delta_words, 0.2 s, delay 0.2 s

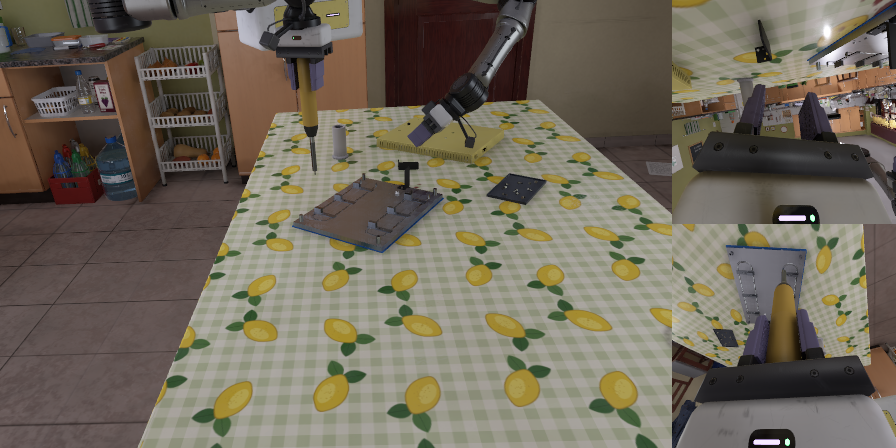R -70 244 1054, 1 100 1, -93 0 37, 31. L 186 479 1365, -75 66 1, -27 -29 -92, 44. Base. Camera 571, -3 47 88, 100 6 0

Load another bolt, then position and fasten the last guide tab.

R left 56 down 3 near 43 cw 7 close 31 L left 6 down 22 away 9 tipaway 16 ccw 11 tipright 3
